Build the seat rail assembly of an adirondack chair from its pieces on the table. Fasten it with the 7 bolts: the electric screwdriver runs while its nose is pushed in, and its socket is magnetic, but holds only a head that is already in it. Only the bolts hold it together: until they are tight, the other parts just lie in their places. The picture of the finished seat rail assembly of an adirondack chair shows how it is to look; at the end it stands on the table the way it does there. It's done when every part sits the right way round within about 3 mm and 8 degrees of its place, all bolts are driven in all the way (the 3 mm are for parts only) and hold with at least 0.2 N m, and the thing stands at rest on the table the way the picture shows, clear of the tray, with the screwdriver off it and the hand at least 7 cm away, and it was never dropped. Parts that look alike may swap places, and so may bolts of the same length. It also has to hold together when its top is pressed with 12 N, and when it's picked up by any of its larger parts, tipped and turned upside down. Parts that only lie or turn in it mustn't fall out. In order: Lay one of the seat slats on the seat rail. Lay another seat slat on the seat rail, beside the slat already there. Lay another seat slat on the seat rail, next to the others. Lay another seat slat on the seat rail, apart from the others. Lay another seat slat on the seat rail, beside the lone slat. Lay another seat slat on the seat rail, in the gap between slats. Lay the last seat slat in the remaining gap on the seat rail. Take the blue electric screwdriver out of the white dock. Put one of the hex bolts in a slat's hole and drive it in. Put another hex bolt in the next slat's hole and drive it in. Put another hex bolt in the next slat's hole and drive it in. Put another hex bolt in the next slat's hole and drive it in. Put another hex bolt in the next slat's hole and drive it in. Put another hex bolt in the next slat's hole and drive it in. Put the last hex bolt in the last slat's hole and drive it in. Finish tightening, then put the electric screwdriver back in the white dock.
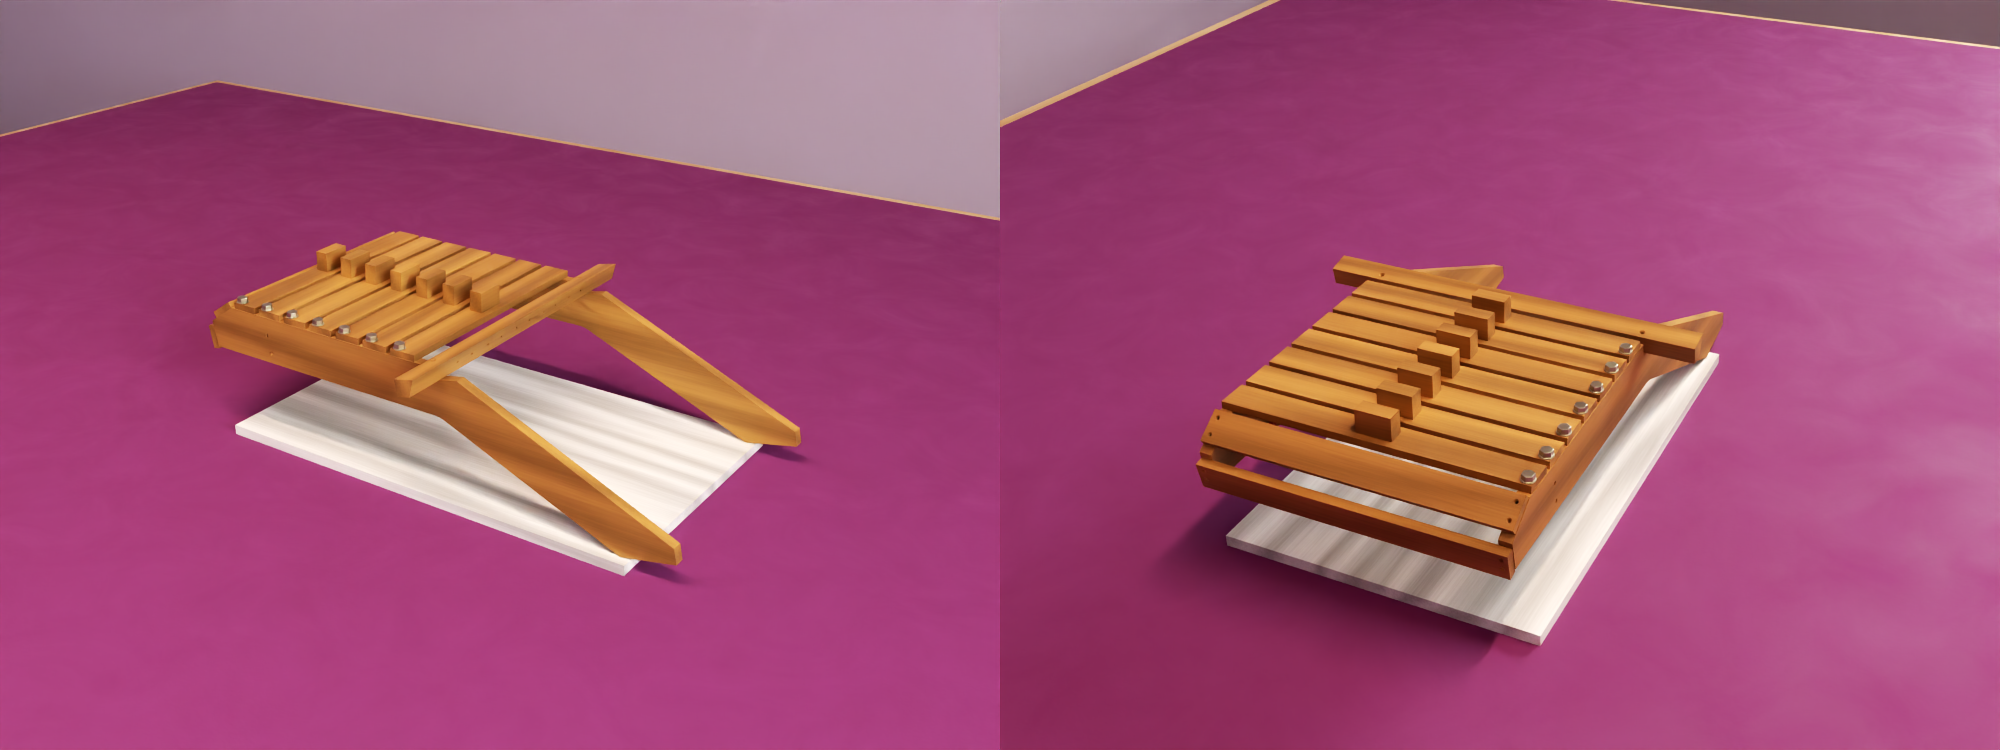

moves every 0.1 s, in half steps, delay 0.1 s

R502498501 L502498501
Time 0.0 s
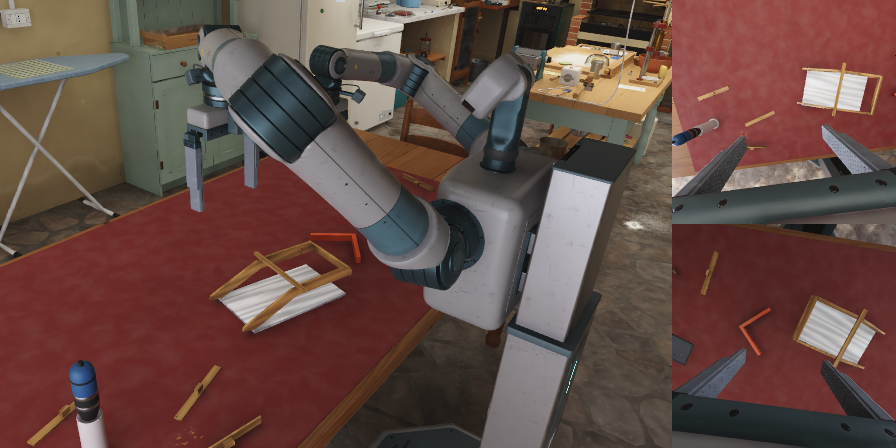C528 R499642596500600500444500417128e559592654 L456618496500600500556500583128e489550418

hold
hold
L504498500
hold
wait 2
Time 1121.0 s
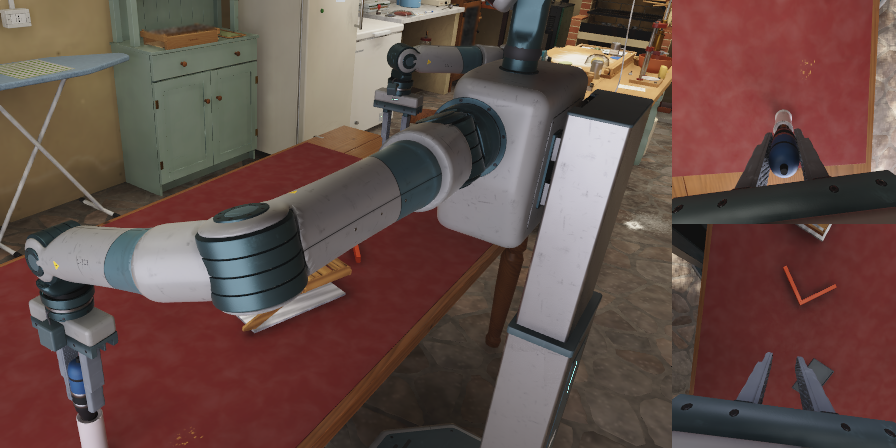C528 R548648650500600500413500549039e629583674 L414674421500600500587500450047e484580381

L502496501501500498500
hold
L504480502
L504464500
L503438499
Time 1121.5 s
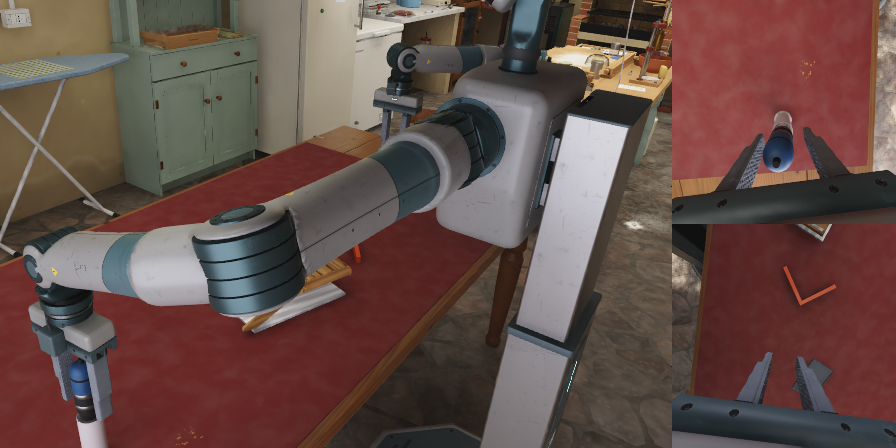C528 R547648650500600501413500549039e629583674 L414675421501600500587499450066e484580381

L503414499
L503396499
L504388502
L507390514
L512396529
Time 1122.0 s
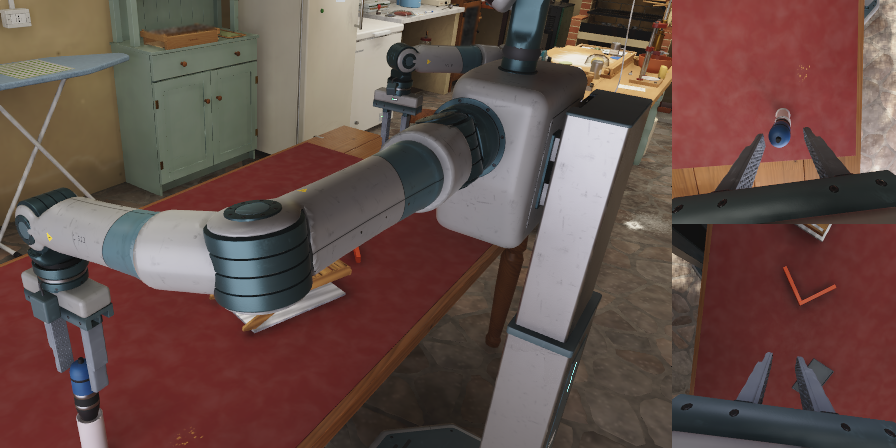C528 R547648650500600501413500549039e629583674 L414659420501600501587499450066e487577379

L520410550
L529424566
L527444565
L521458552
L512474533
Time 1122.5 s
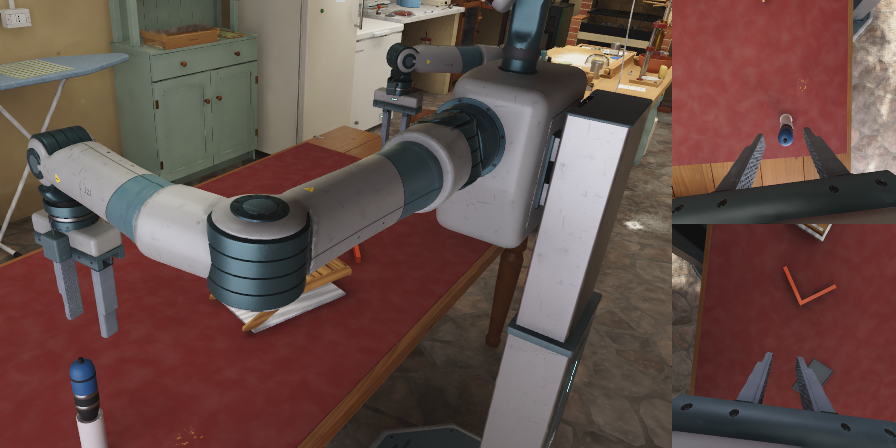C528 R547648650500600501413500549039e629583674 L417641430501600500587499450066e486577380

hold
hold
L504498502
hold
hold
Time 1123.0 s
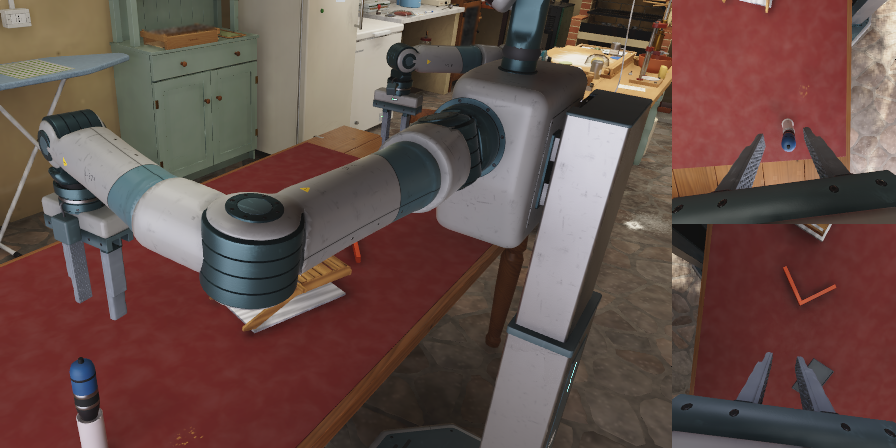C528 R547648650500600501413500549039e629583674 L419638434501600500587499450066e484577381

hold
hold
hold
hold
hold
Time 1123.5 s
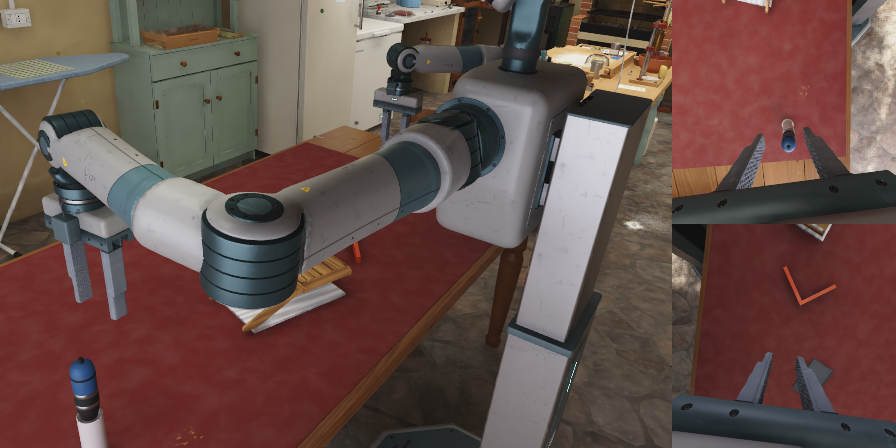C528 R547648650500600501413500549039e629583674 L419638434501600500587499450066e484577381

done
